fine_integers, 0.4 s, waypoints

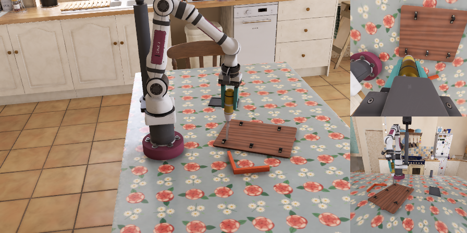R 272 -8 182, -2 8 -100, 90 -42 -5, 35. Camera 45 -1306 819, 1 89 -46, 100 -4 -7
27241,-804,18241,-25846,-16398,-457,3535

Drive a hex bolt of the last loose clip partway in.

28720,839,17764,-25174,-15894,913,2634
